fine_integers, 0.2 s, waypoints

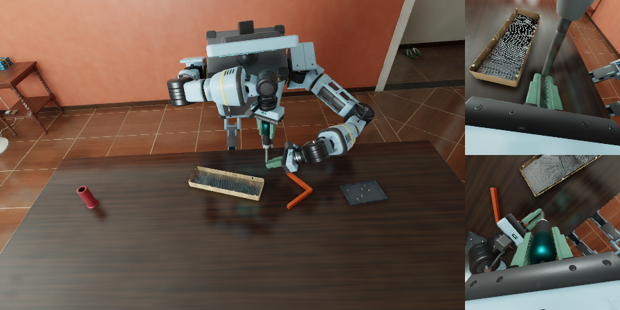R 463 57 239, 0 0 -100, -57 -82 0, 34. L 465 71 73, -23 -83 -50, -96 27 0, 8. Base. Camera 1240 -22 887, -72 -5 -69, 0 100 -8
46252,5705,23927,-29944,9392,-35,3408,46541,7061,7264,13257,-17518,7644,829,0,0,0

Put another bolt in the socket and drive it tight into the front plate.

46252,5706,24327,-29944,9393,-37,1970,46535,7071,7287,13268,-17527,7650,914,0,0,0
